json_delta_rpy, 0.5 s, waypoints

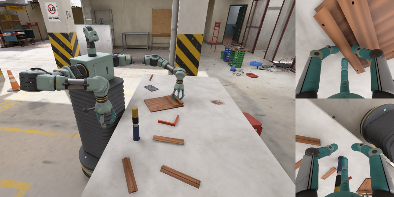R 414 -341 170, 0 0 -100, -45 89 0, 39, tips 0 -28 146, 24 14 147, -24 14 146. L 603 411 37, -1 2 -100, -70 -72 -1, 34, tips 0 28 147, 20 -13 146, -20 -12 146. Base. Camera 958 -850 702, -42 78 -47, 88 47 0

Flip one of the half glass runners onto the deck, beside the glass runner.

{"right": {"position": {"x": 0.0, "y": -0.1, "z": -0.1}, "rotation": {"roll": 0.1, "pitch": 0.0, "yaw": 0.0}, "thumb": {"thumb_x": 0.0, "thumb_y": 0.6, "thumb_z": 0.2}, "index": {"index_x": -0.3, "index_y": 0.2, "index_z": 0.1}, "middle": {"middle_x": -0.1, "middle_y": 0.0, "middle_z": 0.0}}, "left": {"position": {"x": -2.7, "y": -3.0, "z": -7.6}, "rotation": {"roll": -0.1, "pitch": 0.1, "yaw": 0.0}, "grip": 0.13, "thumb": {"thumb_x": 0.0, "thumb_y": -8.9, "thumb_z": -3.0}, "index": {"index_x": -1.1, "index_y": 5.6, "index_z": -1.1}, "middle": {"middle_x": 1.3, "middle_y": 5.3, "middle_z": -1.1}}, "base": {"forward": -0.1, "left": 0.0, "turn_left": 0.0}}
